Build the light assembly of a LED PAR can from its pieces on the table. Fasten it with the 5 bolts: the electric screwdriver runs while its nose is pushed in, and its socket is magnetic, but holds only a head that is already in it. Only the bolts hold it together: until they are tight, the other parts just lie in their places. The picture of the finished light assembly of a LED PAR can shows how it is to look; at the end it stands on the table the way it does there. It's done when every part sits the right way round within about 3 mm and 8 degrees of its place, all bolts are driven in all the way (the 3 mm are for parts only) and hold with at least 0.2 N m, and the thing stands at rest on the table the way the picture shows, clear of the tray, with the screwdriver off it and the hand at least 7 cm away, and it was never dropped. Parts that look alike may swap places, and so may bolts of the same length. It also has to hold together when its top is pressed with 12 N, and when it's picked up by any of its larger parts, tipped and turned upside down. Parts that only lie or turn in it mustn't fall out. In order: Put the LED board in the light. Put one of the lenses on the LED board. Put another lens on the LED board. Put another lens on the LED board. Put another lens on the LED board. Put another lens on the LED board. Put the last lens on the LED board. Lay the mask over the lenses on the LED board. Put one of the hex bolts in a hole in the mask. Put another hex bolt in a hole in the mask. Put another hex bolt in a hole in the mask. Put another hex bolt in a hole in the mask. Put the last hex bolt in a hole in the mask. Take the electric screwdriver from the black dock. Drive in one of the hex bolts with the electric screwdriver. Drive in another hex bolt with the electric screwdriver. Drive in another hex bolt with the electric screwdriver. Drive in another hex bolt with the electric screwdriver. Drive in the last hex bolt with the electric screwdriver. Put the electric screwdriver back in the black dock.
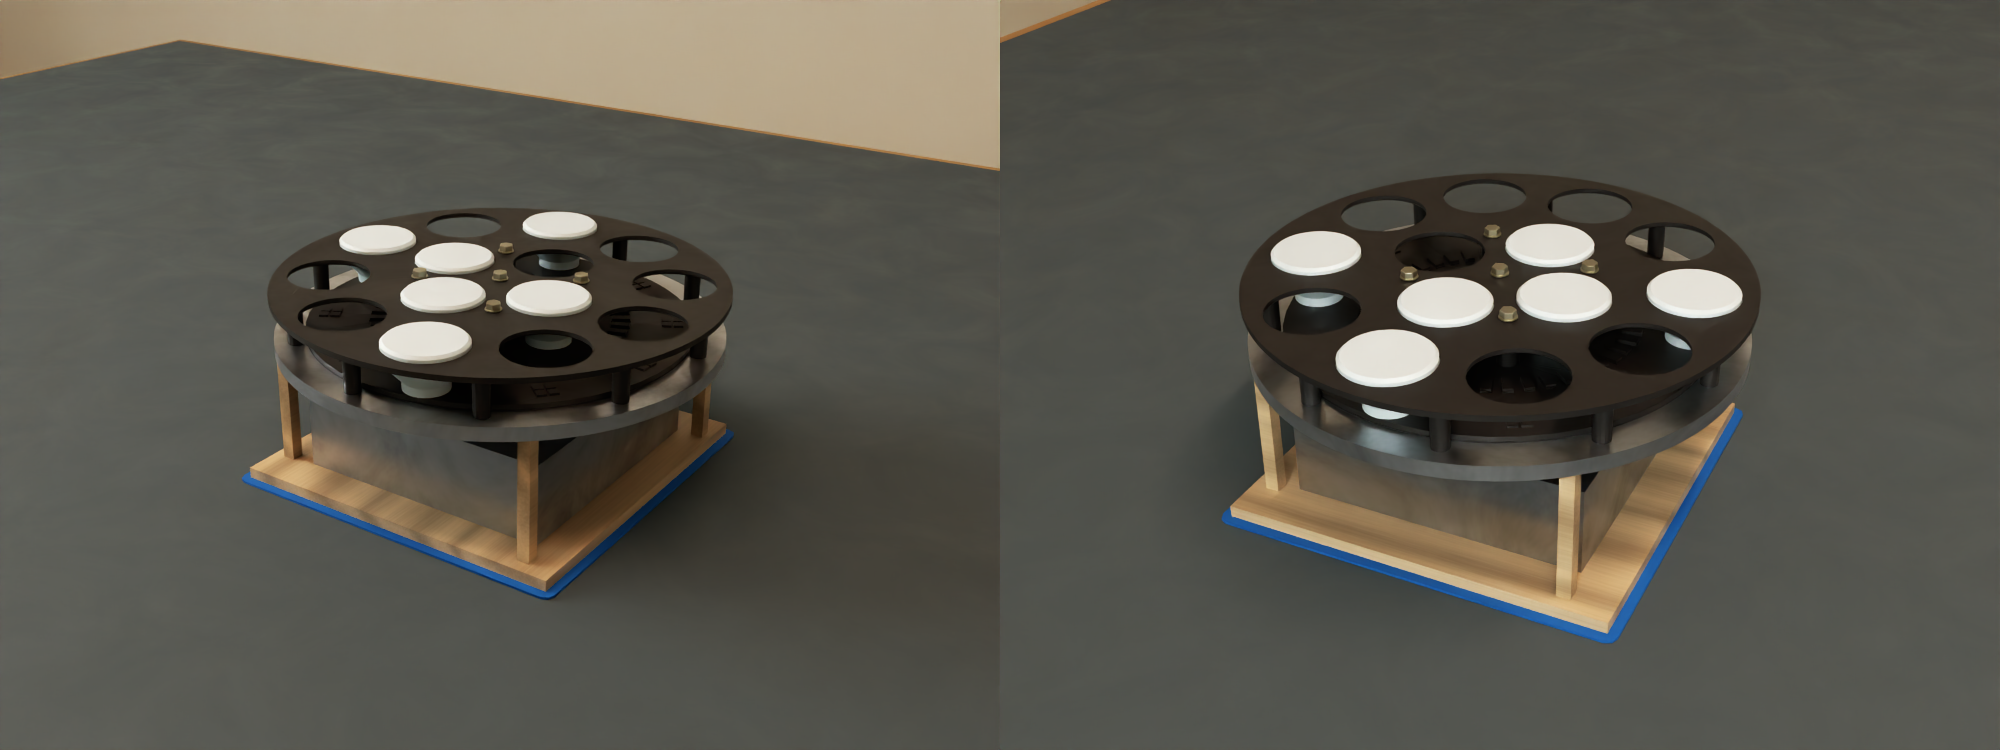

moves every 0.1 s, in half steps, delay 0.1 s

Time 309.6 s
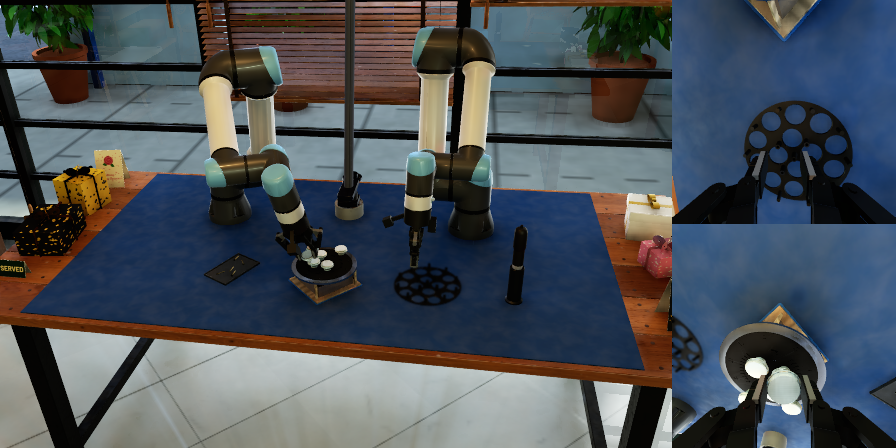C529 R467746640516597520402513512036 L547758644496599490513510599035

R495520496470498524500 L543536494522480494500
R496524498473498522500 L528532496514486497500
R498528497479498516500 L513524499507494496500
R500530500489500509500 L505512502
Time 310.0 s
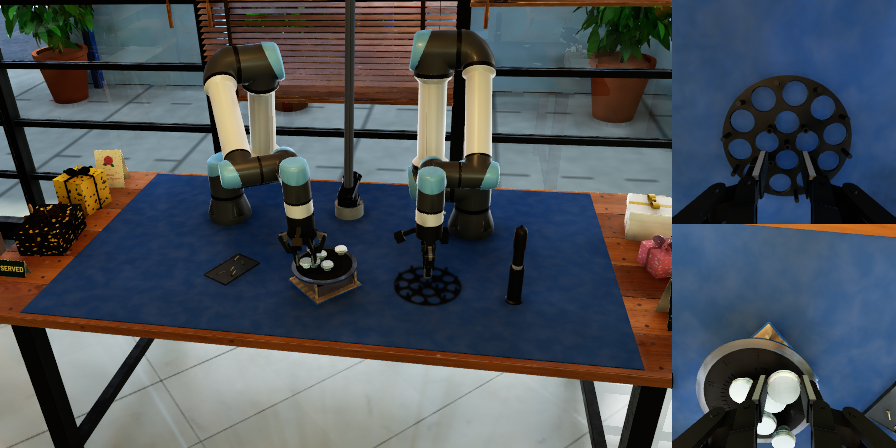C529 R467750639502600503400502510036 L553764643499600501502499600035

R501526502
R501514502
R501506502500498500500
hold
